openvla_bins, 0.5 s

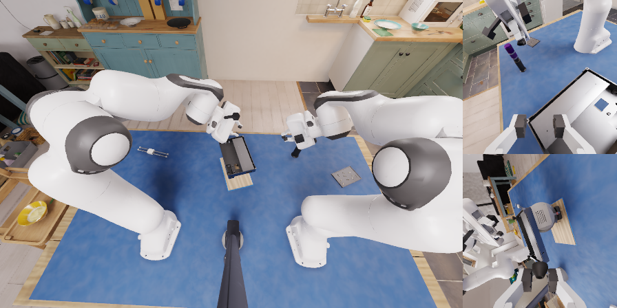R 268 -85 813, -83 25 50, 53 62 57, 18. L 33 -119 810, 82 47 33, -37 87 -32, 33. Camera 901, 0 -55 -83

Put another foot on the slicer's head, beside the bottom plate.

38 107 104 149 94 132 43 141 121 120 91 146 96 104
